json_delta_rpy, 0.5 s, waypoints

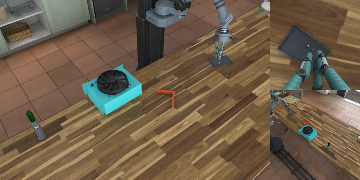R 645 28 54, 15 -10 -98, 82 -54 18, 15. Base. Camera 1436 -1267 1205, -57 39 -72, 60 80 -4

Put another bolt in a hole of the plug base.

{"arm": {"position": {"x": 25.0, "y": -5.4, "z": -34.1}, "rotation": {"roll": -0.3, "pitch": -0.2, "yaw": -0.5}}}
